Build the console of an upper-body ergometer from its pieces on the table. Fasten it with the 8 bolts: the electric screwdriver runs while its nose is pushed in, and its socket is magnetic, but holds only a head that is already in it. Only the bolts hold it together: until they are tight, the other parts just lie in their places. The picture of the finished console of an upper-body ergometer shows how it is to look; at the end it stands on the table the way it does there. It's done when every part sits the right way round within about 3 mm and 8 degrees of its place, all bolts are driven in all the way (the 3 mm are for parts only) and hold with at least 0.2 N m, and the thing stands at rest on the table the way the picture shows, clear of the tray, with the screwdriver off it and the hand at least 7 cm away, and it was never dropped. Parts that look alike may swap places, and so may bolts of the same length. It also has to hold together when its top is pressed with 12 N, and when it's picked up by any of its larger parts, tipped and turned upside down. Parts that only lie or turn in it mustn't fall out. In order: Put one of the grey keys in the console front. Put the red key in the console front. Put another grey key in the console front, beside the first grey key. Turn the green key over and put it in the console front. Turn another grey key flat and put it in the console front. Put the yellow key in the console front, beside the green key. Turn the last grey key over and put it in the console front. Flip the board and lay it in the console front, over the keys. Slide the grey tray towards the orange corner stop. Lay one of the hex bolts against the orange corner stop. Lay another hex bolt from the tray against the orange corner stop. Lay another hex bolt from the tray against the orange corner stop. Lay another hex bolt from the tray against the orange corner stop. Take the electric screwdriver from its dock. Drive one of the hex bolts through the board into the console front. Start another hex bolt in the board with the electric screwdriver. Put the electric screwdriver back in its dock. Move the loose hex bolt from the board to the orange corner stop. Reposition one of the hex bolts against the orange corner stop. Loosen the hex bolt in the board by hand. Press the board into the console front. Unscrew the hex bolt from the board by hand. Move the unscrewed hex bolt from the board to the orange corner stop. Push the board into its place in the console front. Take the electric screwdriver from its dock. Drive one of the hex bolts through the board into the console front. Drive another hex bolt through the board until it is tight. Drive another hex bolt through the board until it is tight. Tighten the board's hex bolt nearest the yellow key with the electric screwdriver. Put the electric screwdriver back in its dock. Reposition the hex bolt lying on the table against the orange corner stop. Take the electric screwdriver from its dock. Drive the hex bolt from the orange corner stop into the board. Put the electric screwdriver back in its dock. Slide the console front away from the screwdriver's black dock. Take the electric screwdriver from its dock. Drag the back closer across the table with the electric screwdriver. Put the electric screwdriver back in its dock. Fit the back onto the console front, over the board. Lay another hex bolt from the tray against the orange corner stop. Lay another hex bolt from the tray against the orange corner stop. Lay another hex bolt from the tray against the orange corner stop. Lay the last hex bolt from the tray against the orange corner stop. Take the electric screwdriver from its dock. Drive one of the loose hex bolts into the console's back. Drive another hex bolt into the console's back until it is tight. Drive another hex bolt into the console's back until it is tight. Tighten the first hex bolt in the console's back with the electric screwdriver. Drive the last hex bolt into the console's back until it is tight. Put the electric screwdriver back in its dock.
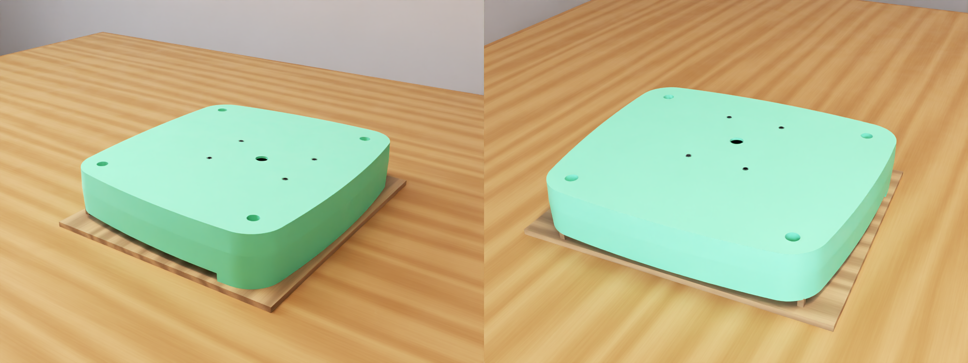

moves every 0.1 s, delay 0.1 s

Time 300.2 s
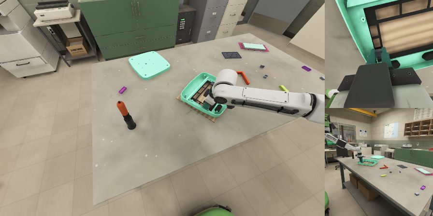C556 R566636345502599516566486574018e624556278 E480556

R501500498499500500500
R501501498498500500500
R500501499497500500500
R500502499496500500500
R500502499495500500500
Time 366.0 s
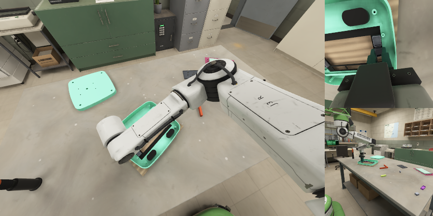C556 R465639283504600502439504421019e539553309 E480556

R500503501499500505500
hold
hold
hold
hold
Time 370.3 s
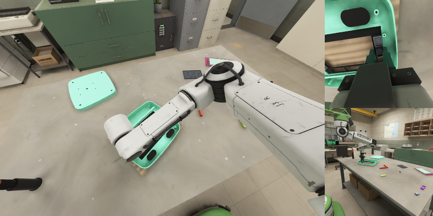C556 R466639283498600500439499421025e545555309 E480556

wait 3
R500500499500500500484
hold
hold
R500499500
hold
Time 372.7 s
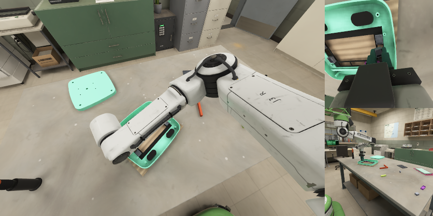C556 R466633283511599504439510421020e536549309 E480556

hold
hold
R500500499
hold
hold
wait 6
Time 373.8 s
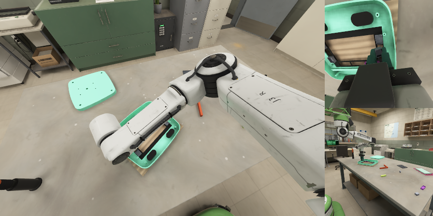C556 R466633283511599504439510421019e536549309 E480556

hold
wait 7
R500501500
R500503500500499500500
R500505500
R499505500499498501500
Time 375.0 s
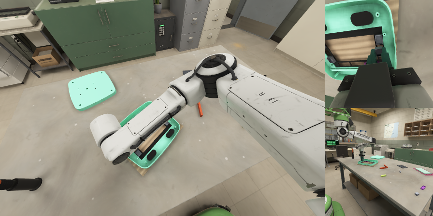C556 R466634283511599504440510421019e536550309 E480556

R499505500499498501500
R499505501
R499505501500499500500
R499504500
R500503500
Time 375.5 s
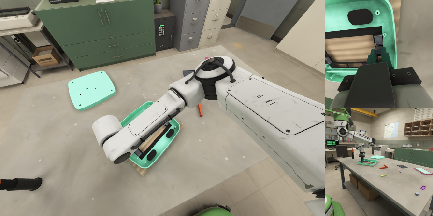C556 R466637283510599503442508419019e536551309 E480556

R500503500
R500503500
R500499500
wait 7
R499499500
R498499500
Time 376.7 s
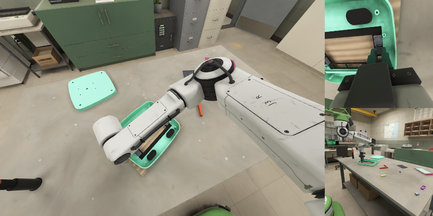C556 R465638283510599503442508419019e536552308 E480556

R497500500
R497500500
R496500500500500502500
R497500500500500503500
R498501500499500504500
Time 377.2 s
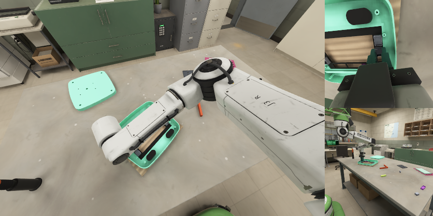C556 R465638283510599503442508419019e535552308 E480556

R499501500499499505500
R500502500499499505500
R500502500499499506500
R500502500499499506500
R500503500499499505500
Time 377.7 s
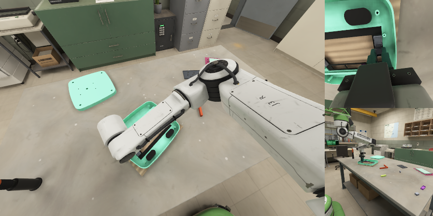C556 R465638283502600501441502420019e541554309 E480556

R500503500499499505500
R501503500499499506500
R501504500499498506500
hold
hold
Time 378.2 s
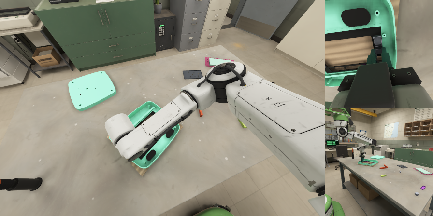C556 R464638284494600499440496420019e545555310 E480556

hold
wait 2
R501503501500498500515
R501503501500498500506
hold
hold
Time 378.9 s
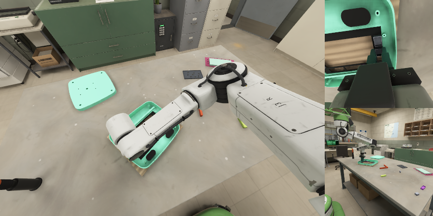C556 R465638284494600499440495420024e547556309 E480556

hold
R501500499
hold
hold
R500500500
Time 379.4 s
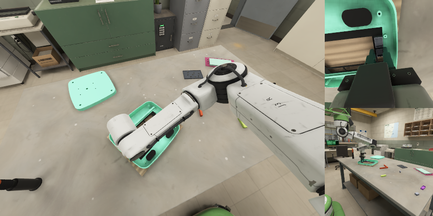C556 R465639283494600499441496419025e547556309 E480556

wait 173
R500498500
R500489500
R501479500500501500540
R512473503500506498540
R526473507501512496540
R540481511502518494540
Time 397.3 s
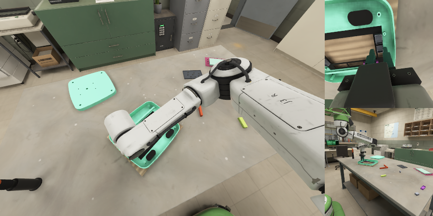C556 R468630284495600500437497422032e552550311 E480556

R548492513502522492540
R552499513502524492536e535494500
R552500513502524492500
R550500513503523492500
R549500512503523492500
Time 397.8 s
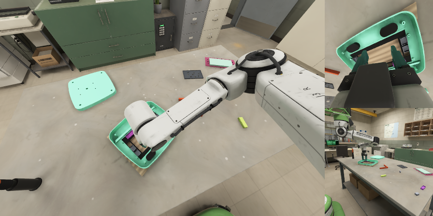C556 R493627291509600503412509453077e570547311 E480556

R549499512504523492500
R550498512505523492500
R550498513506523492500
R550498513506523492500
R550498513507523492500
